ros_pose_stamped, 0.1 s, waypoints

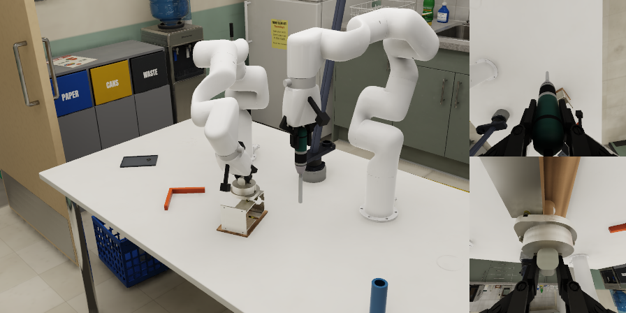R 381 17 162, -54 -20 -82, 35 -94 0, 27. L 403 280 371, 1 1 -100, 97 -24 1, 33. Camera 1446 1161 953, -61 -67 -42, -73 69 -5
right_pose: {position: {x: 0.3809, y: 0.0168, z: 0.1615}, orientation: {x: 0.939, y: 0.170, z: -0.296, w: 0.052}}
right_gripper: {position: 0.0265}
left_pose: {position: {x: 0.4029, y: 0.2799, z: 0.3707}, orientation: {x: 0.787, y: 0.617, z: 0.008, w: 0.001}}
left_gripper: {position: 0.0330}

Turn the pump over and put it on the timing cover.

right_pose: {position: {x: 0.3808, y: 0.0167, z: 0.1601}, orientation: {x: 0.939, y: 0.174, z: -0.290, w: 0.053}}
right_gripper: {position: 0.0002}
left_pose: {position: {x: 0.4034, y: 0.2801, z: 0.3728}, orientation: {x: 0.792, y: 0.611, z: 0.007, w: 0.003}}
left_gripper: {position: 0.0000}
